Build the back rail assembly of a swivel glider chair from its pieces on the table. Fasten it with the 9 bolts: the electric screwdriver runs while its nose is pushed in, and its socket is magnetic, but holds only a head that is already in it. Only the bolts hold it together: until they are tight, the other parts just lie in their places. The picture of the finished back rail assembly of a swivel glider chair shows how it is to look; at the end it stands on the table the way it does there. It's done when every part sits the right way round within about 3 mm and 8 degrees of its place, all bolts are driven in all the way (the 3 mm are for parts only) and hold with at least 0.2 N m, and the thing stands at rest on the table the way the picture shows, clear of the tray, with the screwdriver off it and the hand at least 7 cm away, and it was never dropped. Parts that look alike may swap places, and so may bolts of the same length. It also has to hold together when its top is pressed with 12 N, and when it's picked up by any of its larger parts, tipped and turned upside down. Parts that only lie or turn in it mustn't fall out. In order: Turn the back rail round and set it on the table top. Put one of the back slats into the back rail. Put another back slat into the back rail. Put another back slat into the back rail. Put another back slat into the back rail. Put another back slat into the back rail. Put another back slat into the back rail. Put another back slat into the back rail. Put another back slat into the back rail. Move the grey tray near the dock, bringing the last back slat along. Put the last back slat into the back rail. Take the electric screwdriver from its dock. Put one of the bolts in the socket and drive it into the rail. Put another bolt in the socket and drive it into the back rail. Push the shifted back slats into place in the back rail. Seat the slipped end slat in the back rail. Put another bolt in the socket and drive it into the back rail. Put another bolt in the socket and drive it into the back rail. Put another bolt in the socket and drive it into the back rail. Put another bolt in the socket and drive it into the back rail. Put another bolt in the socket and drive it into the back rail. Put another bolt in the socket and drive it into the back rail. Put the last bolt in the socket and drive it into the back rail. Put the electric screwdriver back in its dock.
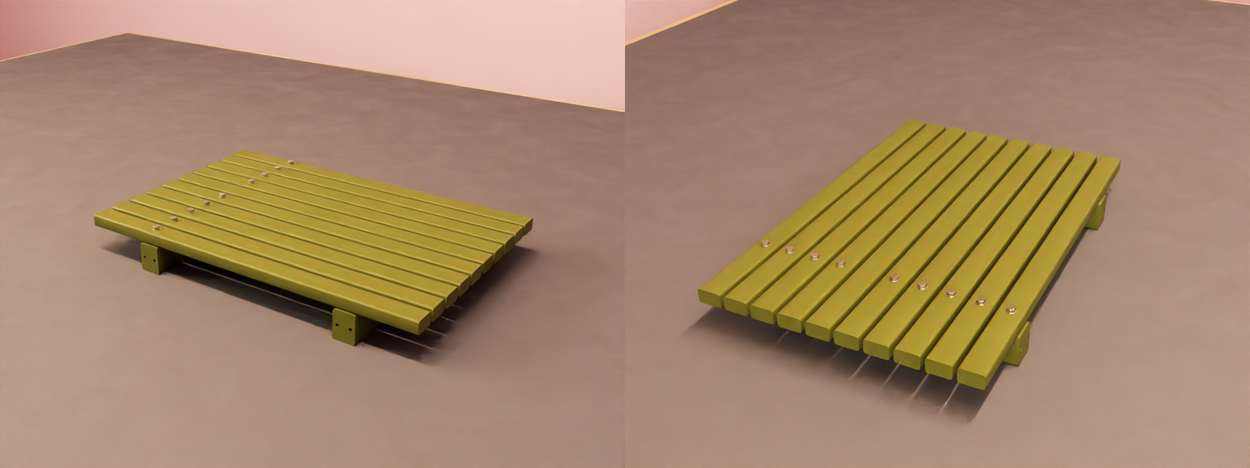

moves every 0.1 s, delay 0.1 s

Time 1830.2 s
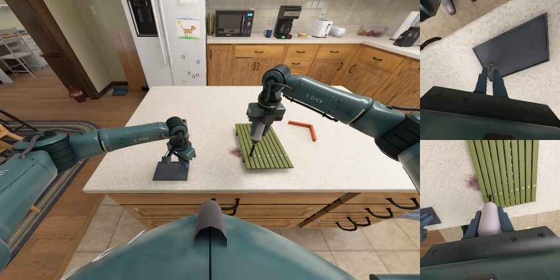C545 R548596353500600502600500504033e602550300 L473633342500600501420500560008e411564303 E500545

R500506500 L495507495
L496508495
L498508497
L499506500
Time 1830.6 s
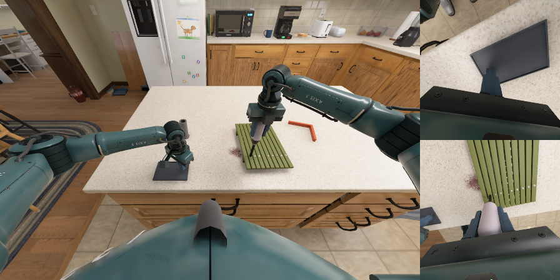C545 R548596353500600502600500504033e602550300 L471636339500600501420500560000e409565301 E500545

hold
R500506500 L499503500
L498502498
L497502497
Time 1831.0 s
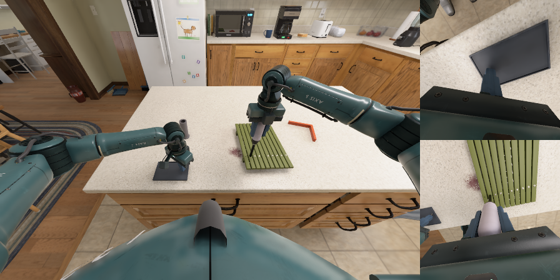C545 R548596353500600502600500504033e602550300 L471636339500600501420500560000e409565301 E500545

L496502496
R500506501 L496502496
L497502496
L497502496
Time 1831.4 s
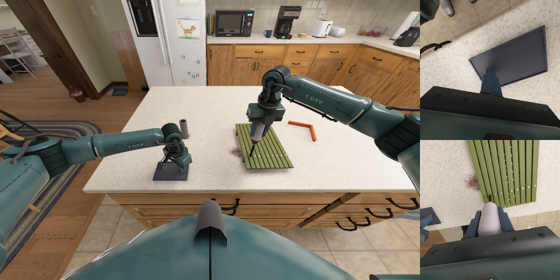C545 R548596353500600502600500504033e602550301 L470636338500600501420500560000e407565300 E500545

L497502496
L497502497
L498501499
L499498500
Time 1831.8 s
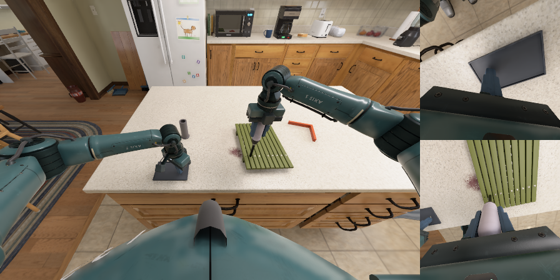C545 R548596353500600502600500504033e602550301 L469636336500600501420500560000e405565299 E500545

R500506500 L500495500
L502493502500500500514
L505493506500501500500
L507494509499502500500
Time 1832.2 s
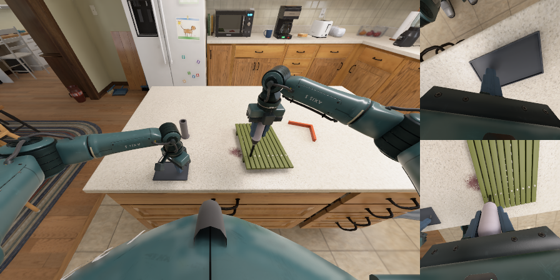C545 R548596353500600502600500504033e602550300 L469634337500600501420500561008e406564300 E500545

L508495509499502500500
L506496508500502500500
hold
L501500502
